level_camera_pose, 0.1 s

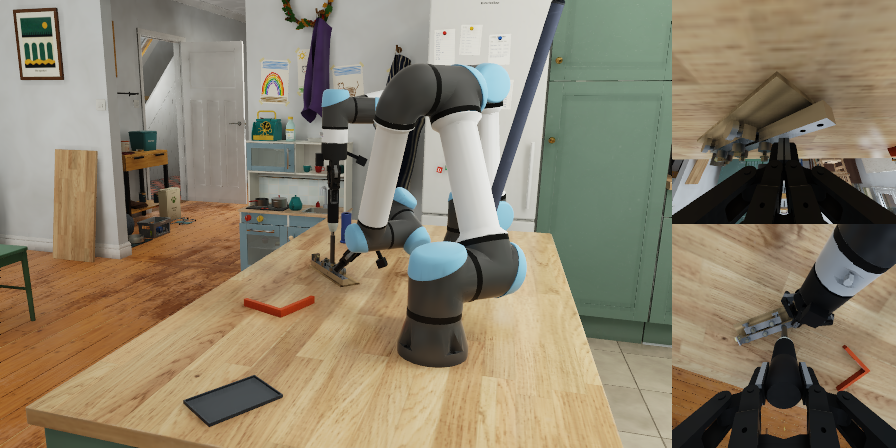R -6 261 1604, -1 100 0, 11 0 -99, 33. L 17 470 1570, -62 76 20, -32 0 -95, 0. Camera 522, 0 21 98, 100 -1 0
R499565651499600500511500401033 L504617642438576520468500405000

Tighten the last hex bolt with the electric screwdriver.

R499565651499600500511500401023 L504618642438576520468500405000
